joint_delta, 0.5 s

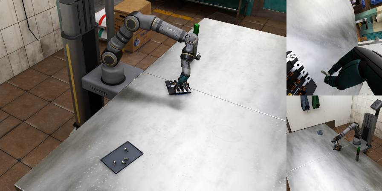R joints -18 24 -9 81 -41 79 63, 508 -43 74, -33 -25 -91, 60 -80 0, 0, tips 13 29 104, 13 47 106, 6 37 60. Torso joints 309. Base. Camera 996 -1200 949, -41 68 -61, 85 52 1

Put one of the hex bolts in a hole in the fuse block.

R437468531579403479409501t500502499i500498499m500500500
